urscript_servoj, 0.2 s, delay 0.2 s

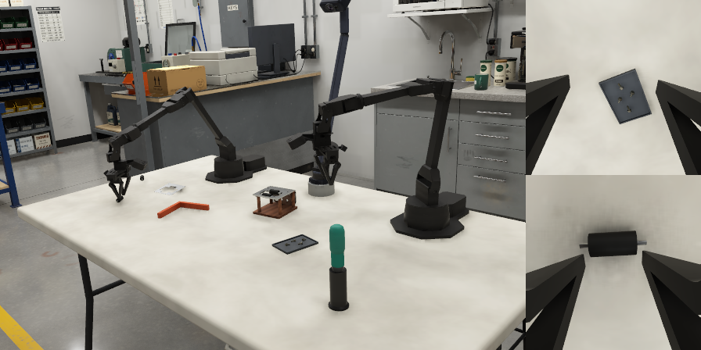R joints -12 30 84 0 65 40, 528 -566 28, 1 0 -100, -78 -62 -1, 41. L joints 37 -9 108 0 81 0, 307 285 185, 0 0 -100, 60 80 0, 62. Camera 1430 1217 632, -65 -70 -28, -72 69 -6
servoj([-0.2032, 0.5321, 1.4650, 0.0040, 1.1379, 0.6954]) # right
rq_move(97) # right
servoj([0.6412, -0.1590, 1.8796, 0.0009, 1.4177, -0.0051]) # left
rq_move(15) # left

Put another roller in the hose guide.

servoj([-0.2074, 0.5549, 1.4628, 0.0040, 1.1229, 0.6841]) # right
